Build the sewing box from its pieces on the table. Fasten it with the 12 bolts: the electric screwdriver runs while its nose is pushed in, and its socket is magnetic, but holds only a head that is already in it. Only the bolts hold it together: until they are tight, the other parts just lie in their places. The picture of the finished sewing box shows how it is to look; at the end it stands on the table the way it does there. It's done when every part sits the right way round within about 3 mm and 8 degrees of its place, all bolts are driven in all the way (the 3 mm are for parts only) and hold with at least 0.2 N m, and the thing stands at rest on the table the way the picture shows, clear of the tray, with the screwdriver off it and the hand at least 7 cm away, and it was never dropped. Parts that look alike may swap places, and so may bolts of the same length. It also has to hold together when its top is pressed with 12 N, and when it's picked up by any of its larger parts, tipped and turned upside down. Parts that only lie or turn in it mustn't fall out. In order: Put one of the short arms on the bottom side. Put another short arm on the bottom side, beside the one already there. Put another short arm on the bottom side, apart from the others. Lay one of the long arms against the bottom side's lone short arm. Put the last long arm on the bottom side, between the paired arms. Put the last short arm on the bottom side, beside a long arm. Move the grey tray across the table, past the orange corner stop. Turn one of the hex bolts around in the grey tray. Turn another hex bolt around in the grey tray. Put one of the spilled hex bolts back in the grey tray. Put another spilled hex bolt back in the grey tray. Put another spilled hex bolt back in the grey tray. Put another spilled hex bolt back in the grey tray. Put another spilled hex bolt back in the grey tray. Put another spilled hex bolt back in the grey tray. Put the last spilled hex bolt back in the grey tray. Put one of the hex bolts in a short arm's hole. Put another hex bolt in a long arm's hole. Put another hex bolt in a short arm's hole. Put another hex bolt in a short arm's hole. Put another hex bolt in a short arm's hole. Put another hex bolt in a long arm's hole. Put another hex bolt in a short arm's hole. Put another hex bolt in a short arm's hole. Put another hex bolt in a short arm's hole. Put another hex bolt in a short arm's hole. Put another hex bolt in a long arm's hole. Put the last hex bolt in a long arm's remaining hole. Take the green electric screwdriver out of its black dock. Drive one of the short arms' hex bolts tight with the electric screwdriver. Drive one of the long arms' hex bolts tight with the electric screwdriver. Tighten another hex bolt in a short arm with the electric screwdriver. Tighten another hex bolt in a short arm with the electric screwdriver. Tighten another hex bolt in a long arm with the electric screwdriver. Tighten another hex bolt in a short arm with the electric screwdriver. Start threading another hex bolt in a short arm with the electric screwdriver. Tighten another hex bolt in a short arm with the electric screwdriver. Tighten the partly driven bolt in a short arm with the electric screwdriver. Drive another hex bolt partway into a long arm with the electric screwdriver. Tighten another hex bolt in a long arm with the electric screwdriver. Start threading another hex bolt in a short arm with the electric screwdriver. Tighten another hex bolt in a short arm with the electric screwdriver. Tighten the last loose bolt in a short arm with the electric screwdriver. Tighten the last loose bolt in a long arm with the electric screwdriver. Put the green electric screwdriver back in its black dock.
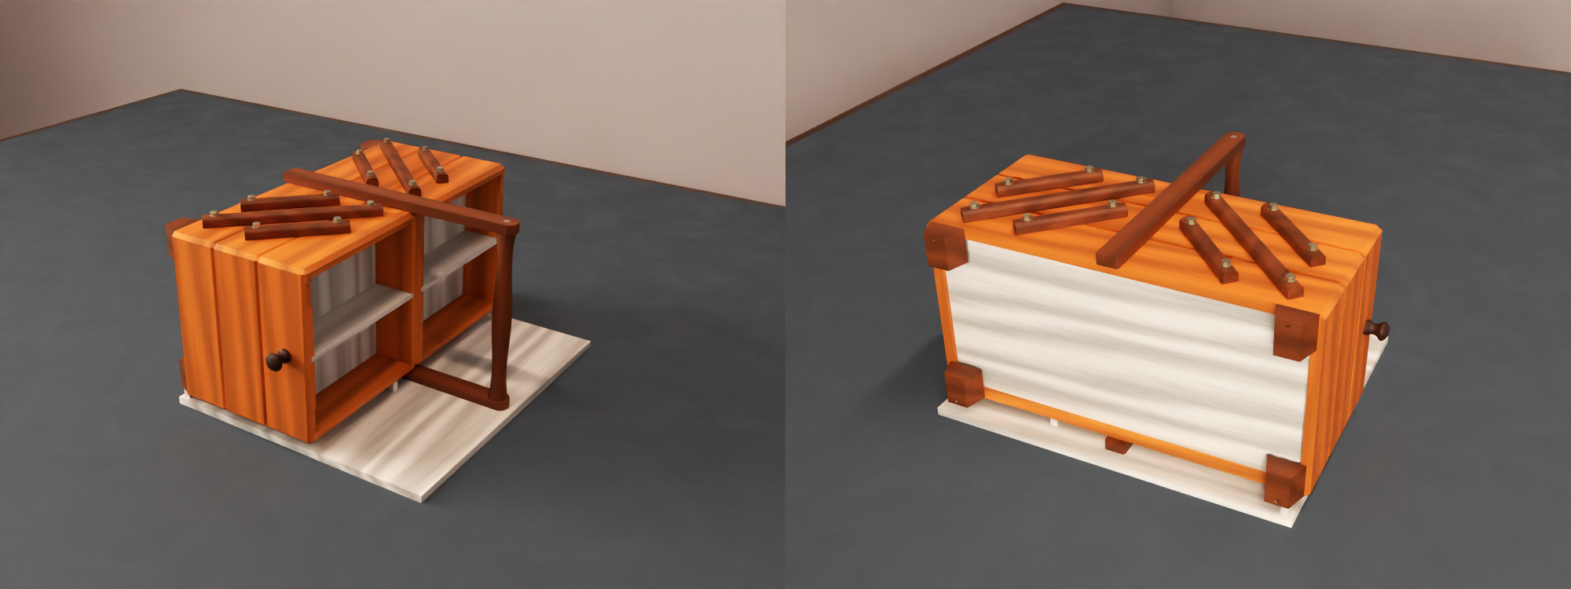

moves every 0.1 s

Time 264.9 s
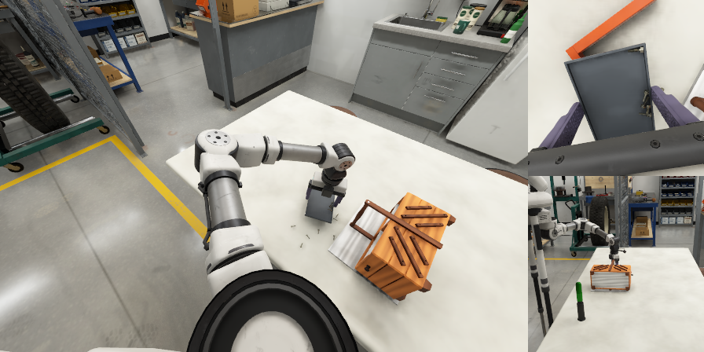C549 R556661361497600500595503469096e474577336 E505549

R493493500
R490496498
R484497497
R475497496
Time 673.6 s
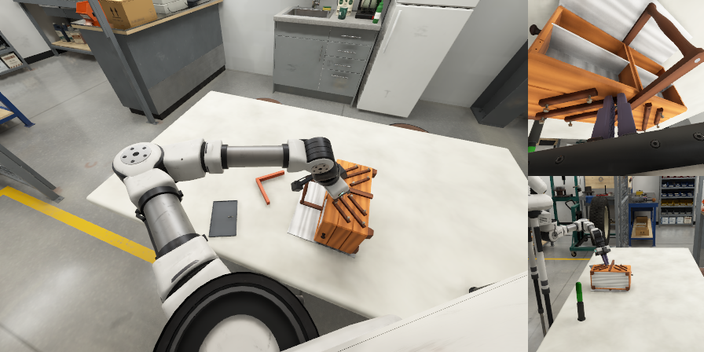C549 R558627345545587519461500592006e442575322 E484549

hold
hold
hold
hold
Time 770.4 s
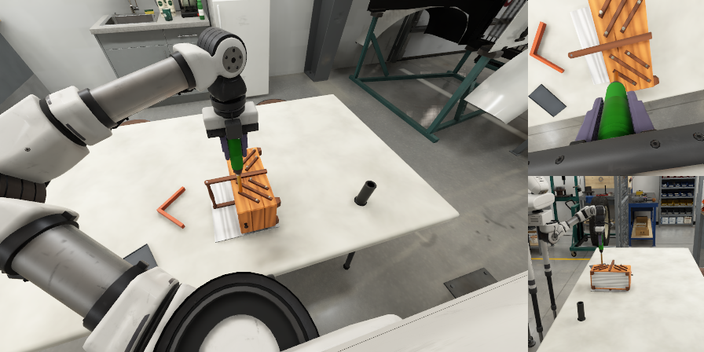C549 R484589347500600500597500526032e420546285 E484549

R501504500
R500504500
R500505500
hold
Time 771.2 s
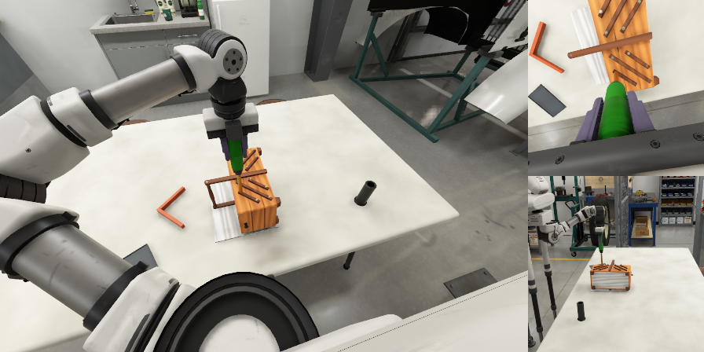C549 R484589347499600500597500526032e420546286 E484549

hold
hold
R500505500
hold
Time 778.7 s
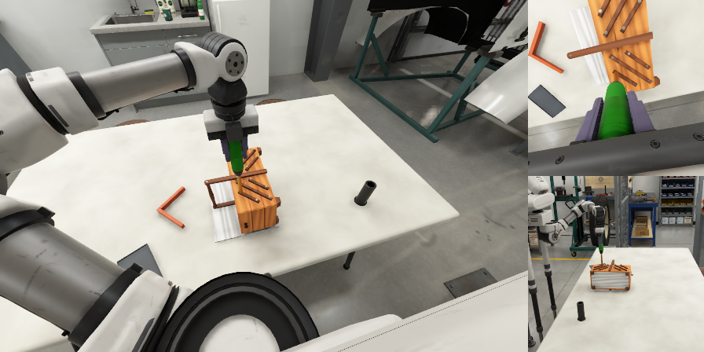C549 R484590347499600500597500526032e423534280 E484549

R501500500e495511504
R501494500e495514506
R501489500e495515507
R500486500e496514507
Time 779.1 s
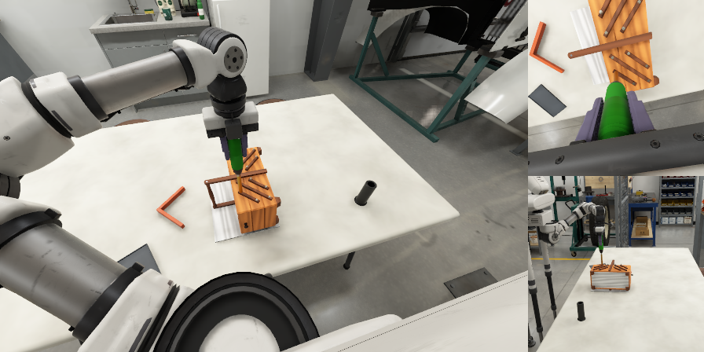C549 R484588346500600500597500526032e422539282 E484549

R500486501e498509507
R499491506
R498495511
R496498515
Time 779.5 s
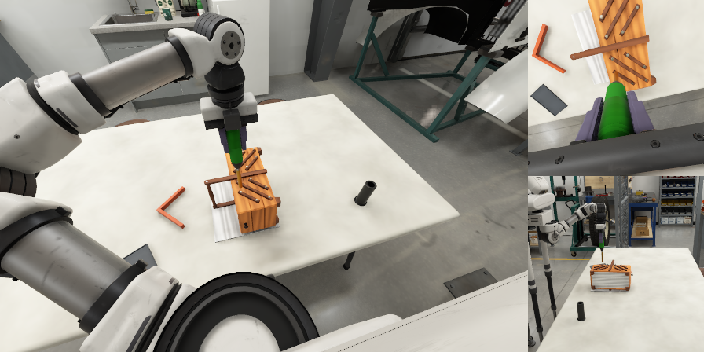C549 R483584349500600500597500526032e422541285 E484549

R496499515
R497501511
R499502507
hold
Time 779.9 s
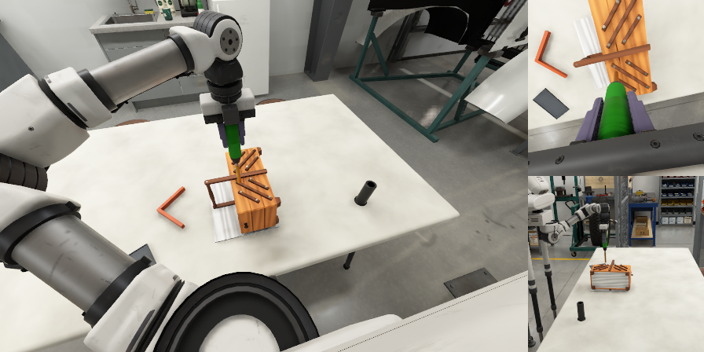C549 R482585353500600500597500526032e423542287 E484549

hold
R500499500
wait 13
R499499501
R498500503
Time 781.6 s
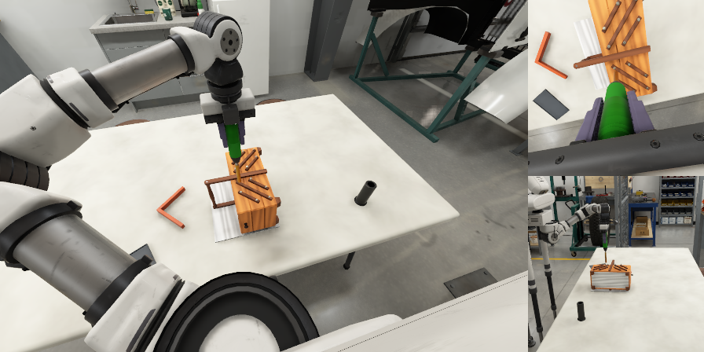C549 R482585354500600500597500526032e423542288 E484549

R498502506
R498502507
R498502505
R498502502
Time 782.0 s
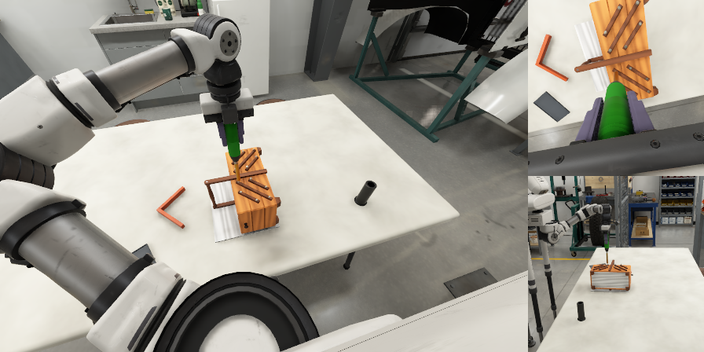C549 R481586356500600500597500526032e423542289 E484549

R499502501
R500502500
hold
R500501499
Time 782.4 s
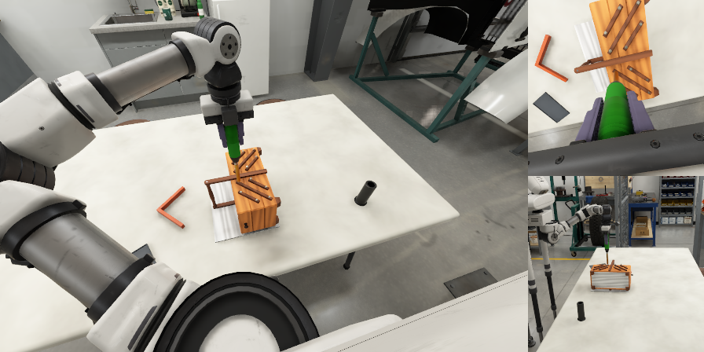C549 R481587356500600500597500526032e423543289 E484549

hold
R499501499
R499502499
R499503500
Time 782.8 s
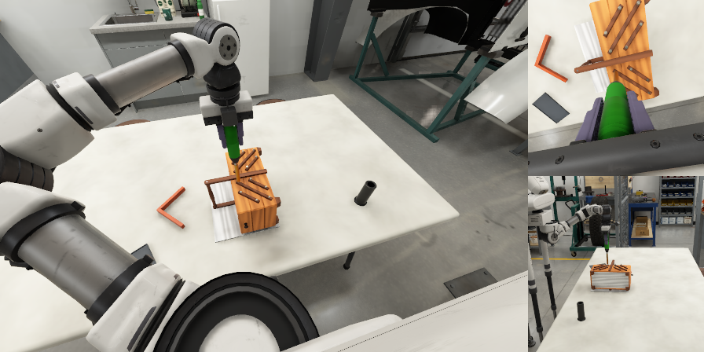C549 R481587356501600500597499526032e422543289 E484549

R500504500
R500503500
hold
hold
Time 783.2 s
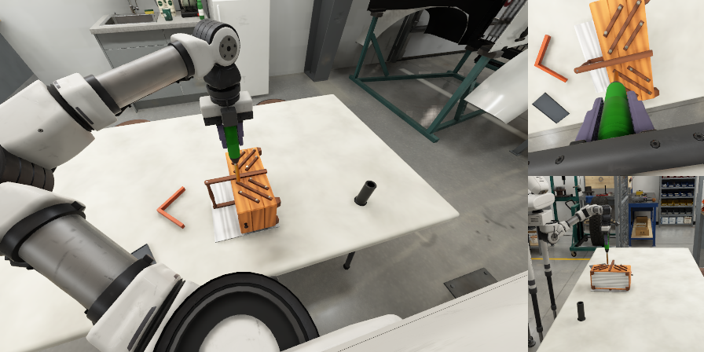C549 R481588356501600500597499526032e422543289 E484549

hold
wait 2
R499503499
R499504499
R499505499
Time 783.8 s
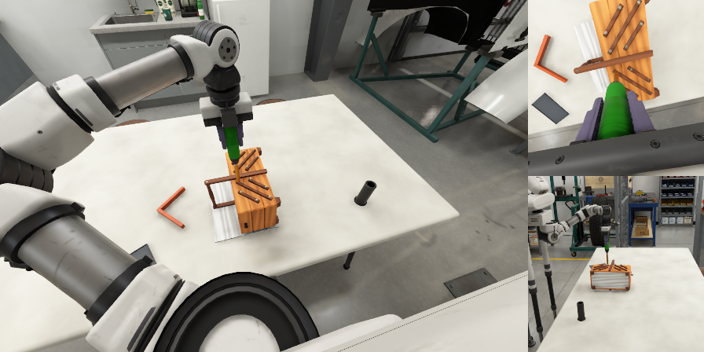C549 R481588356501600501597499526032e422544288 E484549

hold
hold
R499504500
R499505500
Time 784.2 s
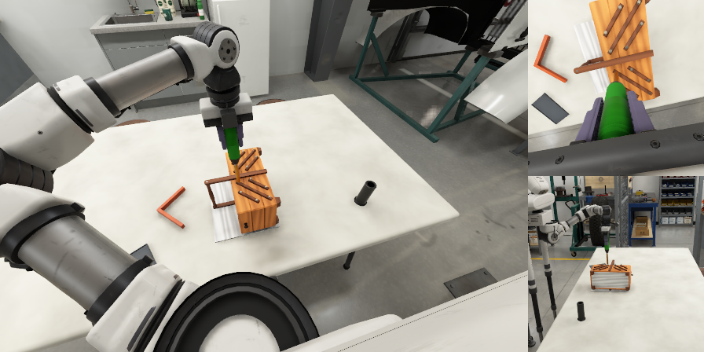C549 R481589356501600501597499526032e422544288 E484549

hold
R500505499
hold
R499505500
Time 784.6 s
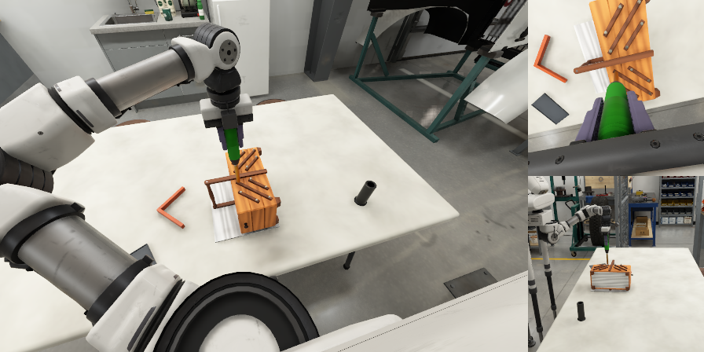C549 R481589356501600501597499526032e422544288 E484549

R499505500
hold
hold
R499505500
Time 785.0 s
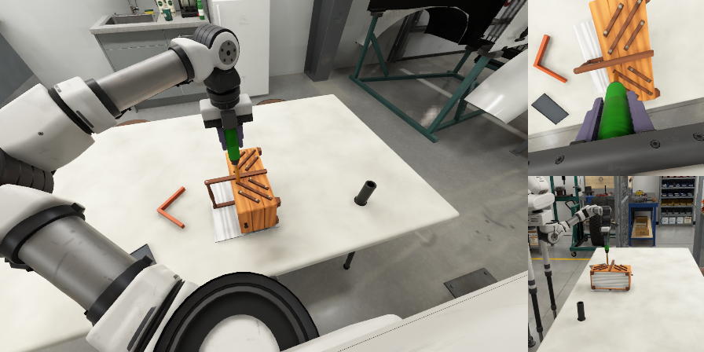C549 R481589356501600501597499526032e422544288 E484549

hold
R499506500
hold
hold
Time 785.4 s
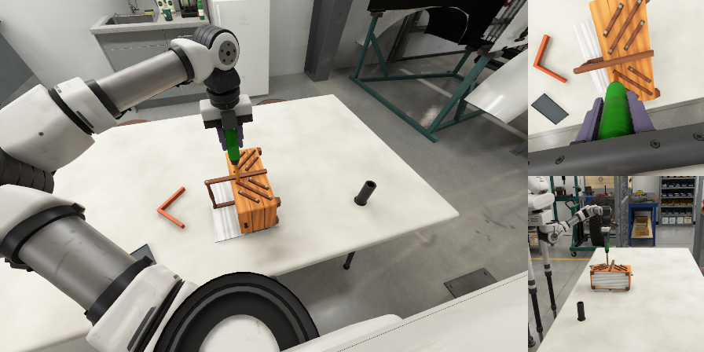C549 R480589356501600501597499526032e422544288 E484549

hold
hold
hold
hold
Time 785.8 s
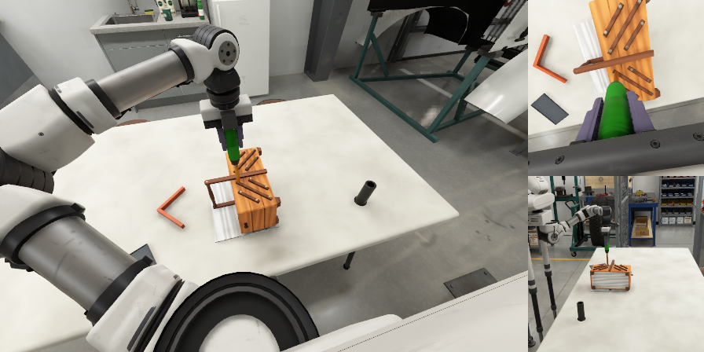C549 R480589356501600501597499526032e422544288 E484549

hold
hold
R500506500
hold
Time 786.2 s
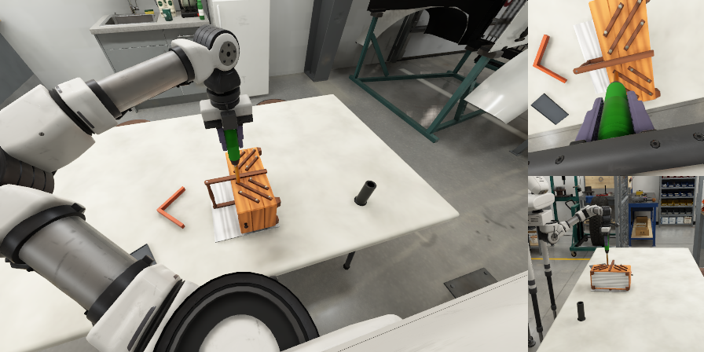C549 R481590356501600501597499526032e422544289 E484549

hold
R499505500
hold
hold
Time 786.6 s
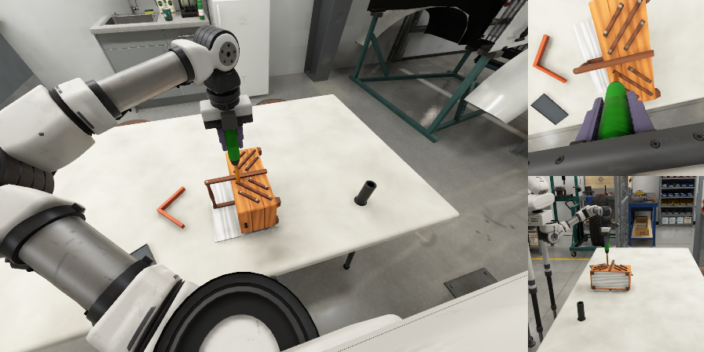C549 R481590356501600501597499526032e422544288 E484549

R500506500
hold
hold
R499505500
